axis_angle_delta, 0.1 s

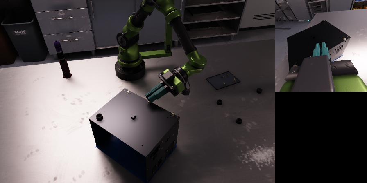R 429 40 968, 32 -87 -37, -94 -34 0, 8. Camera 1039 -63 1587, -72 7 -69, 13 99 -4

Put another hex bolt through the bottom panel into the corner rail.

position: 0.0 0.0 0.0; rotation: -0.84 -0.54 -0.04 0.6; gripper: 0.0
